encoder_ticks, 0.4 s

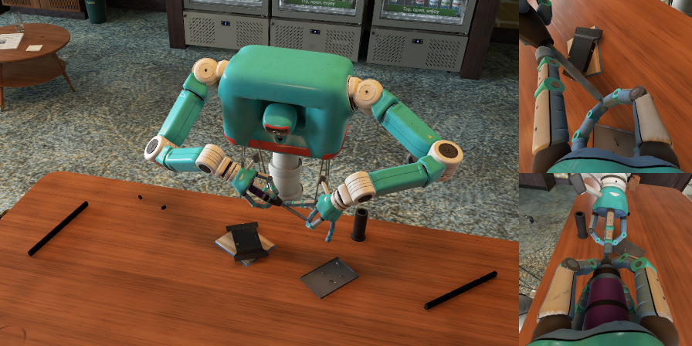R joints 47 25 -39 105 80 -59 101, 418 58 178, 0 88 -47, 78 -29 -55, 27, tips 0 -18 123, 20 0 122, 0 22 122, -20 0 122. L joints 48 64 -50 112 -78 59 -134, 420 171 111, -1 -65 -76, -100 0 1, 0, tips 0 6 111, 85 0 117, 0 -6 111, -85 0 117. Torso joints 395. Base. Camera 1620 368 1156, -78 -23 -58, -28 96 1
2584,2329,1604,3247,2959,1374,3199,27,0,-18,123,20,0,122,0,22,122,-20,0,122,2594,2773,1482,3318,1156,2723,527,0,0,6,111,85,0,117,0,-6,111,-85,0,117,395,0,0,2048

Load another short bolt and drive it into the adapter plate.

2585,2326,1601,3244,2955,1375,3200,12,-1,5,109,-16,9,94,-3,-19,88,19,9,89,2594,2773,1482,3319,1156,2723,527,0,0,5,110,89,0,114,0,-2,109,-84,0,117,395,0,0,2048
